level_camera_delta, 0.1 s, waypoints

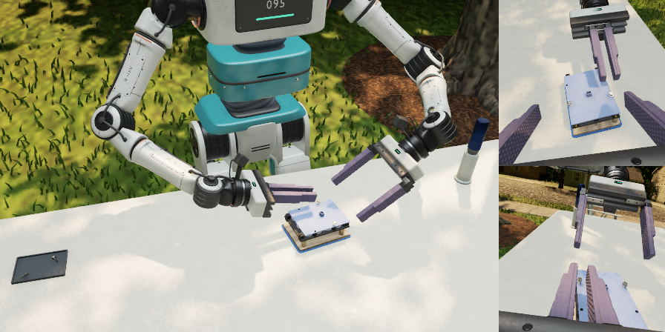R 147 744 880, 94 24 25, 27 -3 -96, 14. L 238 725 846, -76 61 -22, -28 0 96, 128. Base. Camera 831, 0 60 80, 100 0 0

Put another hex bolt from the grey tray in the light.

R438498483492501513516 L499500500500500500500 B500500500
